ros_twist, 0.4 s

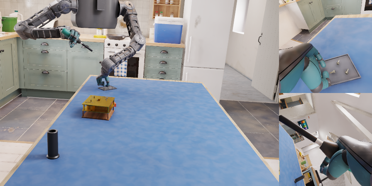R 508 -306 346, 77 -34 -54, 64 42 64, 0, tips 15 33 123, 19 40 121, 6 41 78, -9 37 75. L 311 -20 16, -7 29 -96, 92 38 5, 4, tips 17 -33 106, 18 -61 108, 6 -43 74, -10 -40 66. Base. Camera 2166 -743 567, -84 46 -28, 46 89 6

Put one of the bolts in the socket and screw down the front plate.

right_twist: {linear: {x: 0.000, y: 0.000, z: 0.000}, angular: {x: 0.00, y: 0.00, z: 0.00}}
right_gripper: {position: 0.000}
right_thumb: {thumb_x: 0.000, thumb_y: 0.000, thumb_z: 0.000}
right_index: {index_x: 0.000, index_y: 0.000, index_z: 0.000}
right_middle: {middle_x: 0.000, middle_y: 0.000, middle_z: 0.000}
right_ring: {ring_x: 0.000, ring_y: 0.000, ring_z: 0.000}
left_twist: {linear: {x: -0.010, y: 0.033, z: -0.021}, angular: {x: 0.00, y: 0.00, z: -0.01}}
left_gripper: {position: 0.004}
left_thumb: {thumb_x: 0.000, thumb_y: 0.000, thumb_z: 0.000}
left_index: {index_x: 0.000, index_y: 0.000, index_z: 0.000}
left_middle: {middle_x: 0.000, middle_y: 0.000, middle_z: 0.000}
left_ring: {ring_x: 0.000, ring_y: 0.000, ring_z: 0.000}
cmd_vel: {linear: {x: 0.000, y: 0.000}, angular: {z: 0.000}}
